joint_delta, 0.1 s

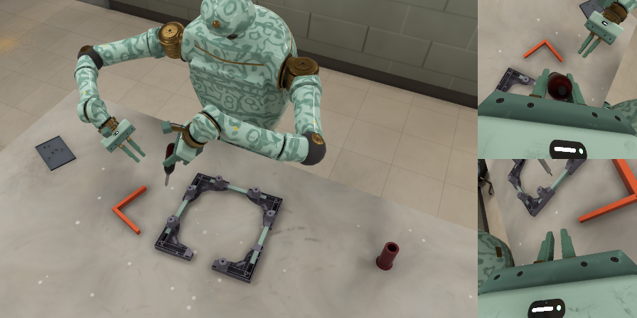R joints 85 62 -74 109 -83 69 -46, 507 -165 102, 1 73 -68, 89 -32 -33, 15. L joints 102 29 -65 97 121 -89 25, 566 11 242, 15 -62 -77, -94 -34 9, 32. Torso joints 184. Base. Camera 1201 548 1134, -60 -30 -74, -44 90 0

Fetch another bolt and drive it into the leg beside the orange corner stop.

R526522481482472553661500 L538467465381508438491490
